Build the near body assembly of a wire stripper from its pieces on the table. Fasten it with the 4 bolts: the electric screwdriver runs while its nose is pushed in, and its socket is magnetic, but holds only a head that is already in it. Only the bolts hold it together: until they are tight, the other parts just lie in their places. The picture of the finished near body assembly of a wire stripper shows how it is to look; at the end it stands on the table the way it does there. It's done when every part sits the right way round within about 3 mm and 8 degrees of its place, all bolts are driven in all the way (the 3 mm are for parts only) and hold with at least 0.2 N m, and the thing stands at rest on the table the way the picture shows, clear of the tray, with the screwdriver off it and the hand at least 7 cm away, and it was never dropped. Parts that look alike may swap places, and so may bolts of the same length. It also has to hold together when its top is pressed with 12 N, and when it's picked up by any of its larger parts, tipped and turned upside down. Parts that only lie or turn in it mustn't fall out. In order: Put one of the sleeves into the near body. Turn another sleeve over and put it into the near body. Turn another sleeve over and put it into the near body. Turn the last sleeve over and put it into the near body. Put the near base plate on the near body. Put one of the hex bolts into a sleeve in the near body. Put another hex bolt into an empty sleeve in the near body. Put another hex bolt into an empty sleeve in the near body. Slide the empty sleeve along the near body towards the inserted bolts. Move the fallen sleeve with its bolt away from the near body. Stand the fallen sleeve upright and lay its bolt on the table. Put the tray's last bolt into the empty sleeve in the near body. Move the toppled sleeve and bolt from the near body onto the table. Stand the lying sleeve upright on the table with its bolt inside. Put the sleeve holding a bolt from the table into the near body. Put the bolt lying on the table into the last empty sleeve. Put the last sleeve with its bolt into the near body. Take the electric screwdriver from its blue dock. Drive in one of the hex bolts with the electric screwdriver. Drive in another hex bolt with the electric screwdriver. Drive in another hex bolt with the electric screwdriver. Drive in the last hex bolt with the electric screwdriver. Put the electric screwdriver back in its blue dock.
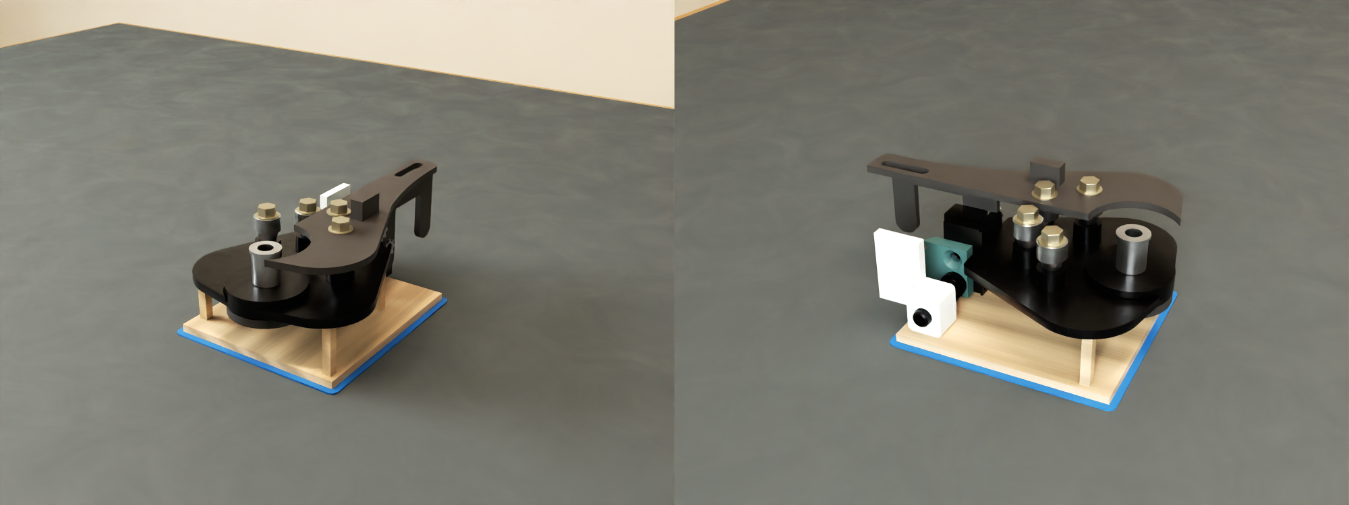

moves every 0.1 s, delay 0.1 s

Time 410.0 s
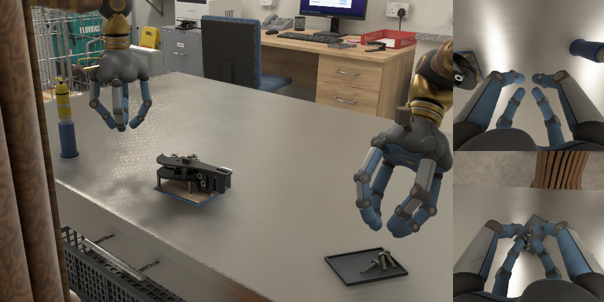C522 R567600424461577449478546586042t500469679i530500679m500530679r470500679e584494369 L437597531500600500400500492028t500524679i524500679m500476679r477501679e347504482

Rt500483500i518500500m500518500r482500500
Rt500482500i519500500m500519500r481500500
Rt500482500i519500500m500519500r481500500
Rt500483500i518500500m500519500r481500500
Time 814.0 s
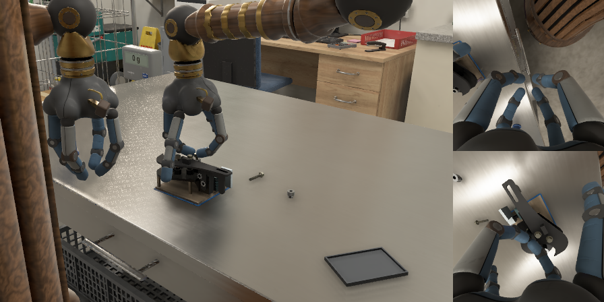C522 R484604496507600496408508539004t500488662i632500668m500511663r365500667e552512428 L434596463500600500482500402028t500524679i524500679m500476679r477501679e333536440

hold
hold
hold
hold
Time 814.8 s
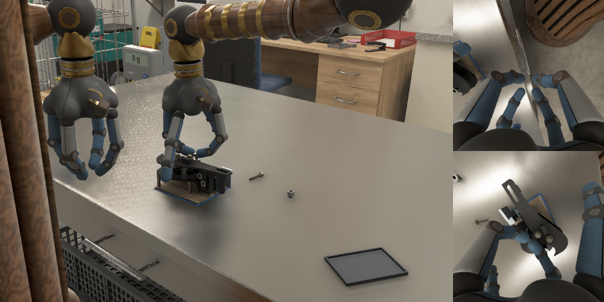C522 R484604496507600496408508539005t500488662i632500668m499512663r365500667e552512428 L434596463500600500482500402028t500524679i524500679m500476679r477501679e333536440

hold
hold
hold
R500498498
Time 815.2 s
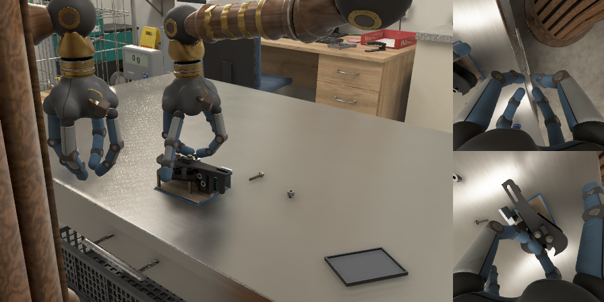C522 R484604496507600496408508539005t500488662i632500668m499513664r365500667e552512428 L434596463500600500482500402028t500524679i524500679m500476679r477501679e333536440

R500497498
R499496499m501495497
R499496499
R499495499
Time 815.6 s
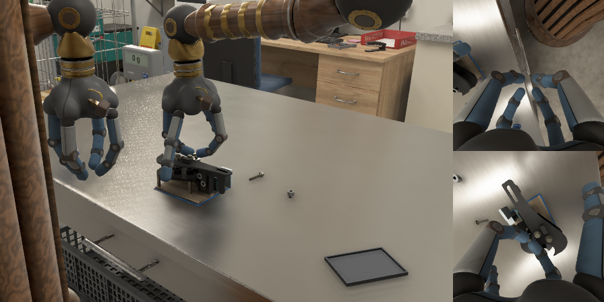C522 R484604496507600496408508539006t500487663i632500668m499512663r365500667e552512428 L434596463500600500482500402028t500524679i524500679m500476679r477501679e333536440

R500494499
R500494499
R499495499
R499496499
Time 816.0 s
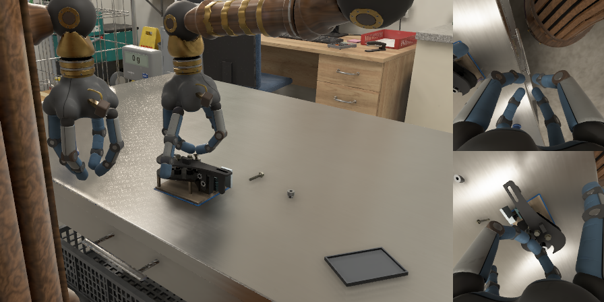C522 R484602496507600496408508539001t500489662i632500668m500509661r365500667e553511428 L434596463500600500482500402028t500524679i524500679m500476679r477501679e333536440

R500500499t500501500
hold
hold
Rm500499500
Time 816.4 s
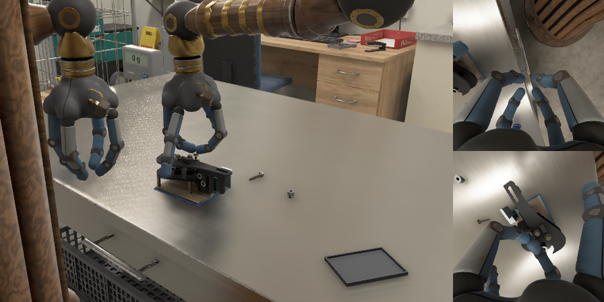C522 R484602496507600496408508539000t500490662i632500668m500509661r365500667e553511428 L434596463500600500482500402028t500524679i524500679m500476679r477501679e333536440

hold
hold
Rt500501500
hold
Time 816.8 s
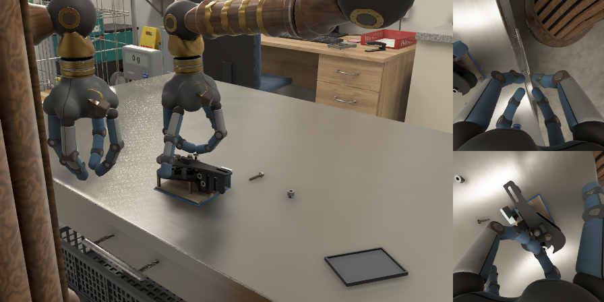C522 R484602496507600496408508539000t500490662i632500668m500508661r365500667e553511428 L434596463500600500482500402028t500524679i524500679m500476679r477501679e333536440

hold
hold
Rm500499500
hold
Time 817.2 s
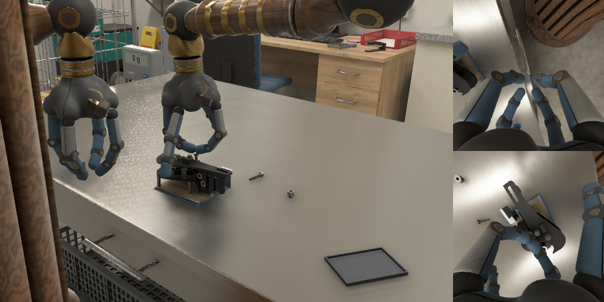C522 R484602496507600496408508539000t500490662i632500668m500508661r365500667e553511428 L434596463500600500482500402028t500524679i524500679m500476679r477501679e333536440

Rm500499499
hold
Rm500499499
hold
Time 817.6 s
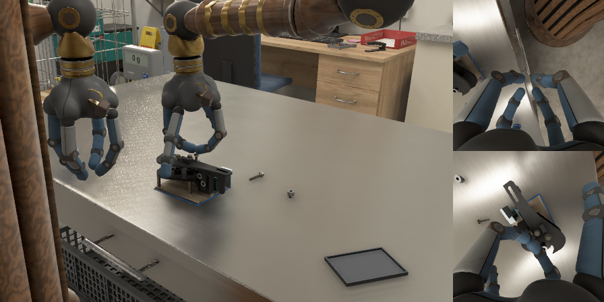C522 R484602496507600496408508539000t500490662i632500668m500508661r365500667e553511428 L434596463500600500482500402028t500524679i524500679m500476679r477501679e333536440

hold
hold
hold
hold
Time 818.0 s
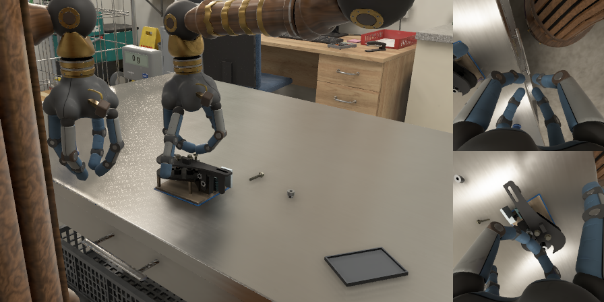C522 R484602496507600496408508539000t500490662i632500668m500508661r365500667e553511428 L434596463500600500482500402028t500524679i524500679m500476679r477501679e333536440

hold
hold
hold
Rt500501500
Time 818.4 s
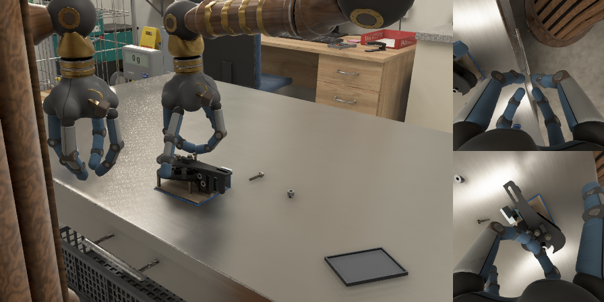C522 R484602496507600496408508539000t500490662i632500668m500508661r365500667e553511428 L434596463500600500482500402028t500524679i524500679m500476679r477501679e333536440

hold
hold
hold
hold
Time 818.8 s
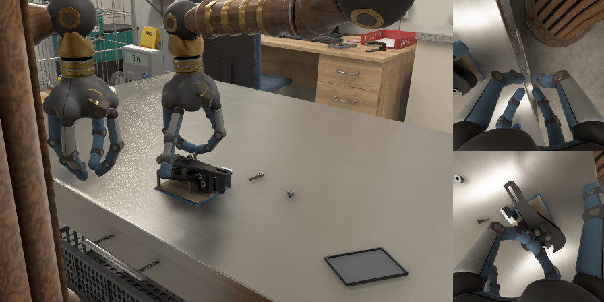C522 R484602496507600496408508539000t500491662i632500668m500508661r365500667e553511428 L434596463500600500482500402028t500524679i524500679m500476679r477501679e333536440

hold
hold
hold
hold
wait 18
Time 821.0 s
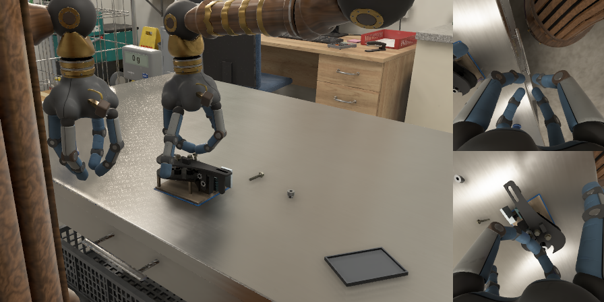C522 R484602496507600496408508539000t500491662i632500668m500508661r365500667e553511428 L434596463500600500482500402028t500524679i524500679m500476679r477501679e333536440

hold
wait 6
Rt500503498i501500499m500495497
R500497500t500508494i499500501m500488491r501500500
R500495500t500512490i495500503m500481484r503500502
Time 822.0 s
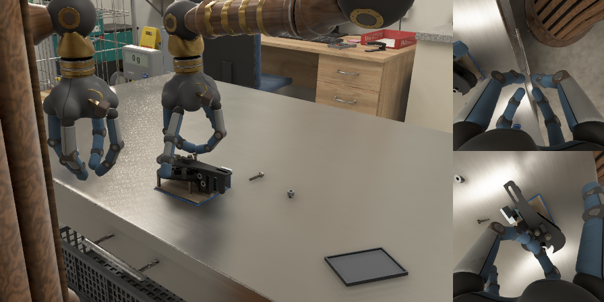C522 R484602496507600496408508539000t500491662i632500668m500507661r365500667e553511428 L434596463500600500482500402028t500524679i524500679m500476679r477501679e333536440

R500495499t500513489i492500505m500481483r506500504
R499494499i492500505r508500505
R499491499i491500505r508500505
R499490499m500481484r507500504
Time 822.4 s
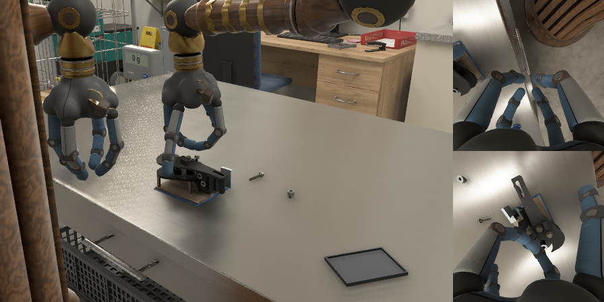C522 R484600496507600496408508539000t500492661i624500673m500506660r372500671e554511428 L434596463500600500482500402028t500524679i524500679m500476679r477501679e333536440

R499490499i495500502r506500503
R500491500t500511491i499500500m500483485r503500502
R500494500t500501496i510500495m500495493r493500496
Rt500488501i517500490m500512500r484500490
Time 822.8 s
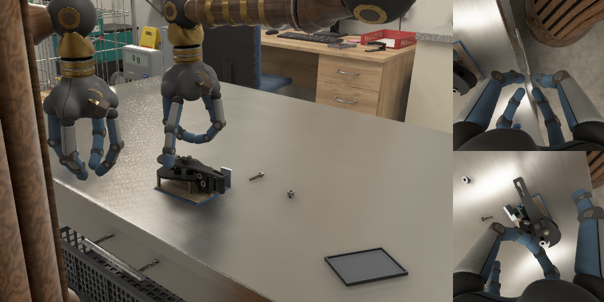C522 R484596496507600496408508539000t500492661i619500676m500506660r378500674e554510428 L434596463500600500482500402028t500524679i524500679m500476679r477501679e333536440

Rt500482503i521500487m500519503r484500489
Rt500484503i516500489m500520505r486500490
Ri512500490r489500491
Rt500497500
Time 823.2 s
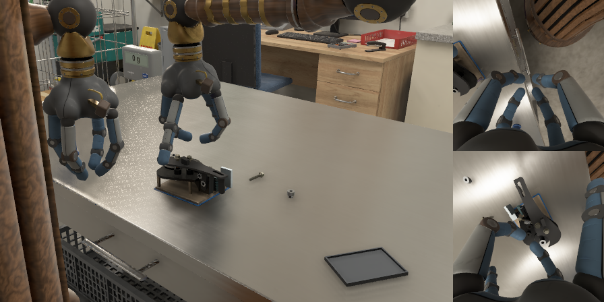C522 R484596496507600496408508539028t500475663i641500662m500523662r360500663e554510429 L434596463500600500482500402028t500524679i524500679m500476679r477501679e333536440

hold
hold
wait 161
Rt500496503i499500502m500504503r501500501
Rt500479513i490500508m500520513r510500508
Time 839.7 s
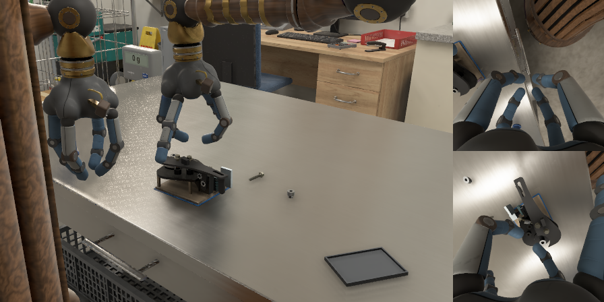C522 R484596496507600496408508539034t500473663i646500657m500527663r354500658e554510429 L434596463500600500482500402028t500524679i524500679m500476679r477501679e333536440

Rt500453519i477500516m500544518r523500515
Rt500434514i469500518m500565514r530500518
Rt500440503i473500514m500560504r527500513
Rt500462496
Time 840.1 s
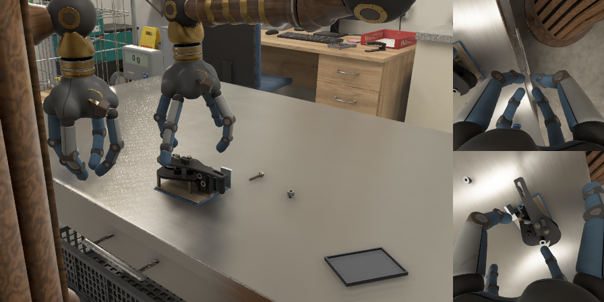C522 R484596496507600496408508539143t500416683i621500674m500579683r379500674e554510428 L434596463500600500482500402028t500524679i524500679m500476679r477501679e333536440

Rm500521496
hold
hold
R499499499
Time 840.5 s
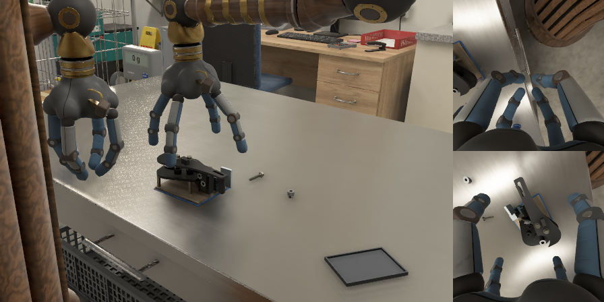C522 R484596496507600496408508539195t500390679i610500679m500608679r390500678e554510429 L434596463500600500482500402028t500524679i524500679m500476679r477501679e333536440

R495492500
R489484502
R484479505
R482478506
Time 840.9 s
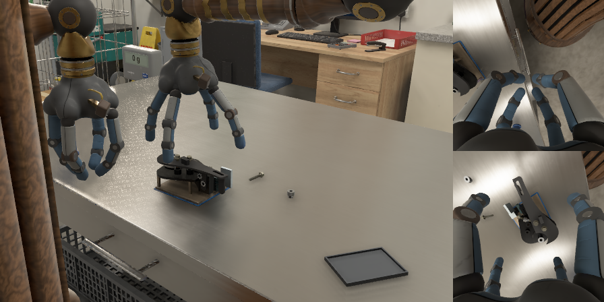C522 R481591497507600497408508539195t500390678i610500679m500609679r390500678e553508432 L434596463500600500482500402028t500524679i524500679m500476679r477501679e333536440

R484484504502500504500
R488493502505501510500
R491498500507502514500
R493500500508501515500e511512469
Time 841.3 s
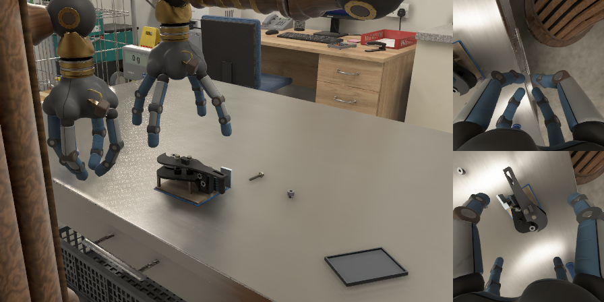C522 R474586499498600501408497540195t500390678i610500679m500609679r390500678e554511427 L434596463500600500482500402028t500524679i524500679m500476679r477501679e333536440

R492502500508501516500
R492503500508502515500
R492505500506502513500
R494508500504501509500
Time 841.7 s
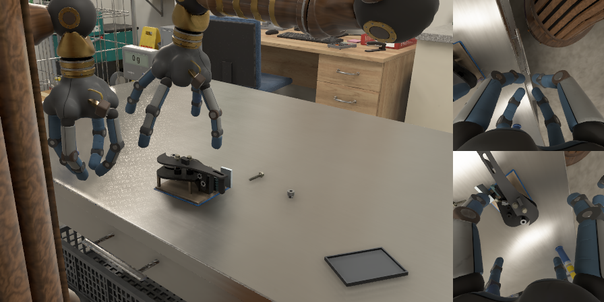C522 R470587500476596512413473540195t500390678i610500679m500609679r390500678e557517413 L434596463500600500482500402028t500524679i524500679m500476679r477501679e333536440

R496512499503500505500
R498513499
R499508500
hold
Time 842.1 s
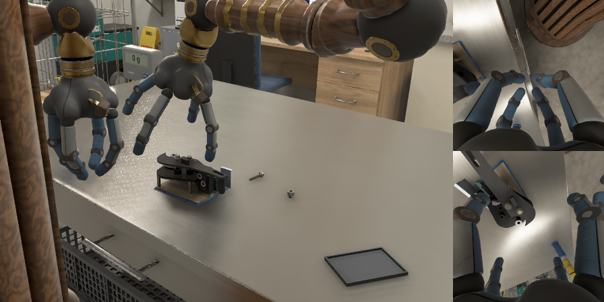C522 R469592500469594515415466540195t500390678i610500679m500609679r390500678e556520409 L434596463500600500482500402028t500524679i524500679m500476679r477501679e333536440

hold
hold
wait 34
R499501499
R499503499
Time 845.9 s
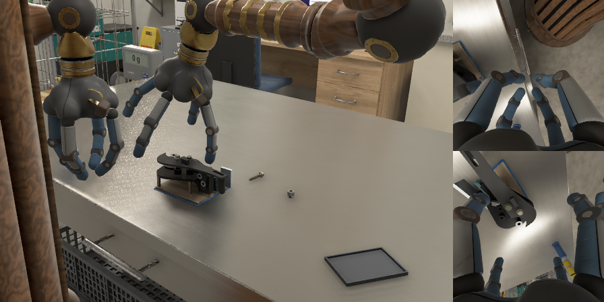C522 R469593500469594515415466540195t500390678i610500679m500609679r390500678e556520409 L434596463500600500482500402028t500524679i524500679m500476679r477501679e333536441

R500504500
R500505500
R499505499
R499505499
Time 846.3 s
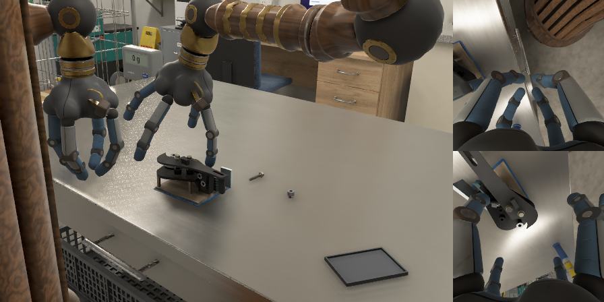C522 R469595500469594515415466540195t500390678i610500679m500609679r390500678e555521409 L434596463500600500482500402028t500524679i524500679m500476679r477501679e333536441

R499504499
R498503499
R499501500
R499501501
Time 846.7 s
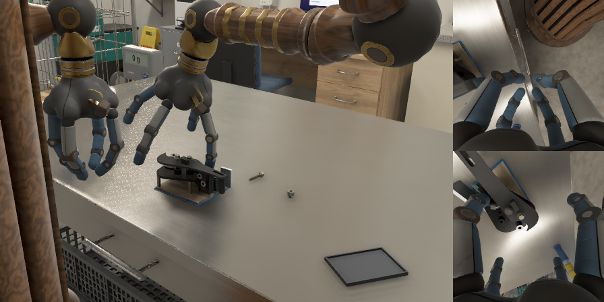C522 R469597501469594515415466540195t500390678i610500679m500609679r390500678e555521409 L434596463500600500482500402028t500524679i524500679m500476679r477501679e333536441

R500501501
R500500501
R501501501t500500501
R501501501
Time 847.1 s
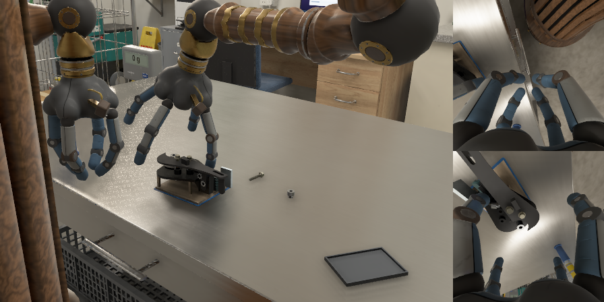C522 R469597501470594515415466540195t500390679i610500679m500609679r390500678e555521409 L434596463500600500482500402028t500524679i524500679m500476679r477501679e333536441

R501500501
R501500501
R501500500
R500500500
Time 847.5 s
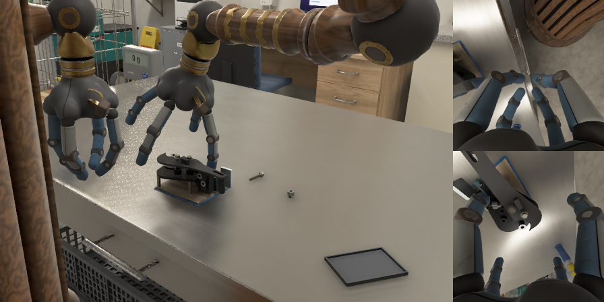C522 R470598502469594515415466540195t500390679i610500679m500609679r390500678e555521409 L434596463500600500482500402028t500524679i524500679m500476679r477501679e333536441

R500500501
R500500502
R501501502
R501501502
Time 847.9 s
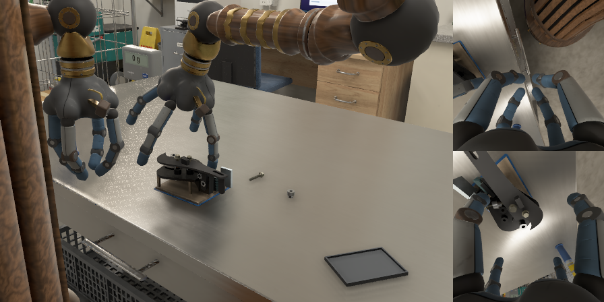C522 R470598503469594515415466540195t500390679i610500679m500609679r390500678e554521410 L434596463500600500482500402028t500524679i524500679m500476679r477501679e333536441

hold
hold
hold
R499499499
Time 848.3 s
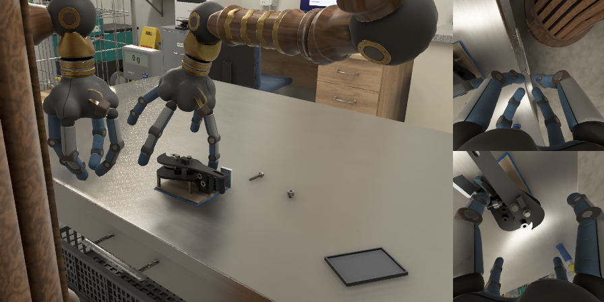C522 R470598503469594515415466540195t500390679i610500679m500609679r390500678e554521410 L434596463500600500482500402028t500524679i524500679m500476679r477501679e333536441

hold
hold
hold
hold
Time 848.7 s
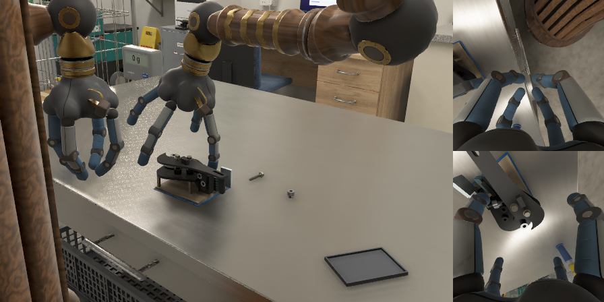C522 R470598503469594515415466540195t500390679i610500679m500609679r390500678e554521410 L434596463500600500482500402028t500524679i524500679m500476679r477501679e333536441

hold
hold
hold
hold
hold
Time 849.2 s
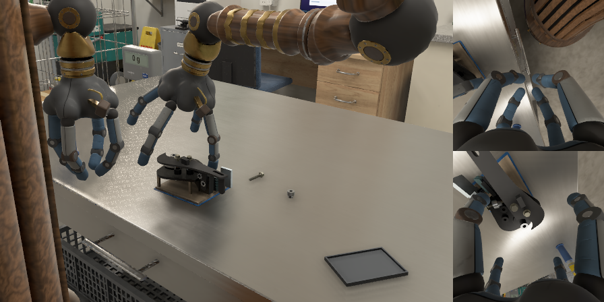C522 R470598503469594515415466540195t500390679i610500679m500609679r390500678e554521410 L434596463500600500482500402028t500524679i524500679m500476679r477501679e333536441

hold
hold
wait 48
R500498500
R501498501
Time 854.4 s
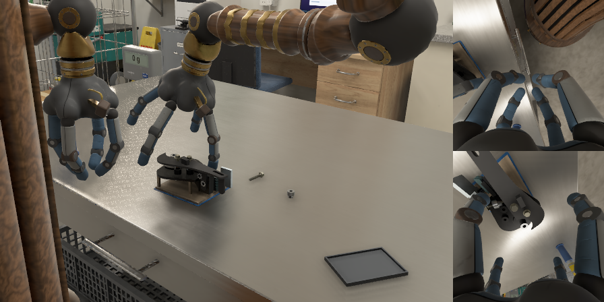C522 R470598504469594515415466540195t500390679i610500679m500609679r390500678e554521410 L434596463500600500482500402028t500524679i524500679m500476679r477501679e333536441

R501498501
R500498501
R499499501
R499499501
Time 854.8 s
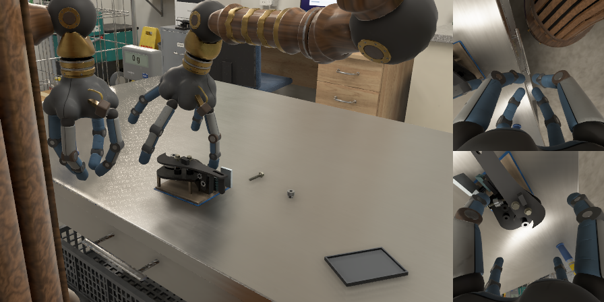C522 R471598504469594515415466540195t500390679i610500679m500609679r390500678e554521411 L434596463500600500482500402028t500524679i524500679m500476679r477501679e333536441

hold
R499499500
R499500501
R499500501
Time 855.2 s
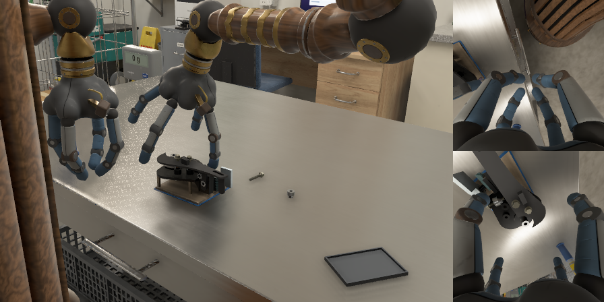C522 R471598505469594515415466540195t500390679i610500679m500609679r390500678e554521411 L434596463500600500482500402028t500524679i524500679m500476679r477501679e333536441

R499500501
R499499500
hold
hold
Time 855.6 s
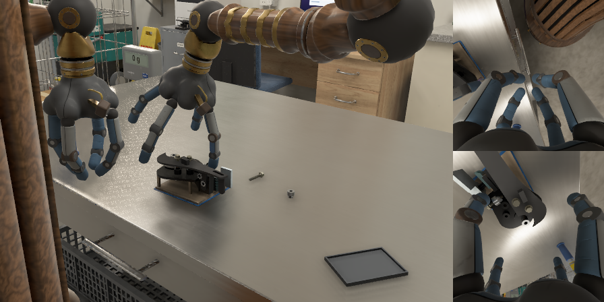C522 R470598506469594515415466540195t500390679i610500679m500609679r390500678e554521412 L434596463500600500482500402028t500524679i524500679m500476679r477501679e333536441

R500498499
R500496498
R500492497
R500490496
